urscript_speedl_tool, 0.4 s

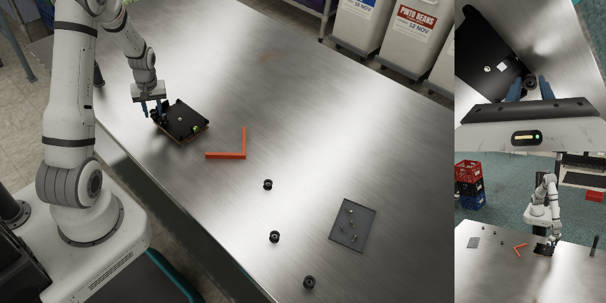R -265 875 944, 0 100 -1, -98 0 -18, 36. Base. Camera 923, -1 75 66, 100 1 0

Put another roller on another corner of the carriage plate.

speedl(in_tool([0.016, -0.015, -0.100, 0.00, 0.00, 0.13]), a=5)
rq_move(154)
set_base([0.000, 0.000, 0.000])
